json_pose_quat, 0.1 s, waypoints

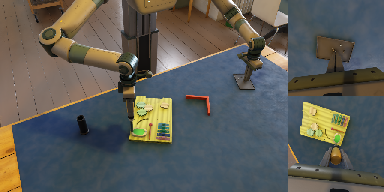R 533 -384 944, 0 1 -100, 90 -43 0, 34. L 499 439 776, 2 8 -100, -98 17 0, 2. Base. Camera 1206 -673 1736, -64 34 -69, 47 88 0
{"right": {"position": [0.533, -0.384, 0.944], "rotation": [0.003, -0.847, -0.532, -0.005], "gripper": 0.034}, "left": {"position": [0.499, 0.439, 0.776], "rotation": [0.034, -0.642, 0.765, 0.027], "gripper": 0.002}, "base": [0.000, 0.000, 0.000]}

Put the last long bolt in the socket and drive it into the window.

{"right": {"position": [0.533, -0.385, 0.939], "rotation": [0.006, -0.847, -0.532, -0.006], "gripper": 0.000}, "left": {"rotation": [0.034, -0.639, 0.768, 0.028], "gripper": 0.000}, "base": [0.000, 0.000, -0.001]}
